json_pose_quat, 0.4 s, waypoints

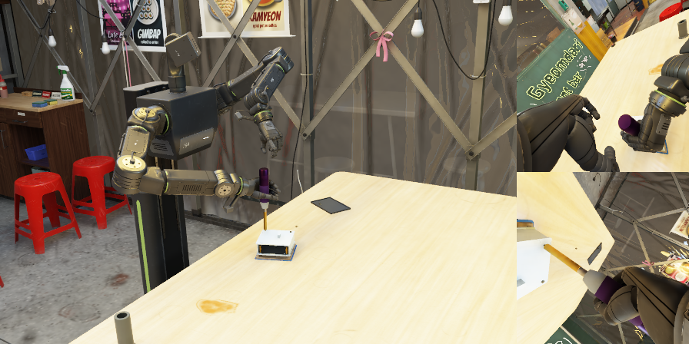R 516 -77 179, 87 37 -32, -43 89 -13, 0, tips 13 38 101, 18 41 104, 5 38 101, -10 39 102, -23 38 91. L 485 -61 314, 0 1 -100, -86 51 0, 30, tips 12 -10 91, 13 -69 91, 6 -37 62, -8 -34 55, -18 -33 50. Base. Camera 1445 -1531 837, -54 78 -31, 83 55 -5
{"right": {"position": [0.516, -0.077, 0.179], "rotation": [0.578, -0.216, 0.783, 0.079], "gripper": 0.000, "thumb": [0.013, 0.038, 0.101], "index": [0.018, 0.041, 0.104], "middle": [0.005, 0.038, 0.101], "ring": [-0.010, 0.039, 0.102], "little": [-0.023, 0.038, 0.091]}, "left": {"position": [0.485, -0.061, 0.314], "rotation": [0.003, -0.496, 0.868, 0.002], "gripper": 0.030, "thumb": [0.012, -0.010, 0.091], "index": [0.013, -0.069, 0.091], "middle": [0.006, -0.037, 0.062], "ring": [-0.008, -0.034, 0.055], "little": [-0.018, -0.033, 0.050]}, "base": [0.000, 0.000, 0.000]}

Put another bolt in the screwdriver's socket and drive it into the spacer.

{"right": {"position": [0.515, -0.077, 0.179], "thumb": [0.017, 0.062, 0.087], "index": [0.015, 0.017, 0.088], "middle": [0.004, 0.035, 0.100], "little": [-0.023, 0.037, 0.090]}, "left": {"position": [0.486, -0.090, 0.275], "rotation": [0.003, -0.497, 0.868, 0.000], "gripper": 0.031, "thumb": [0.012, -0.010, 0.092], "index": [0.013, -0.069, 0.092], "little": [-0.018, -0.033, 0.049]}}
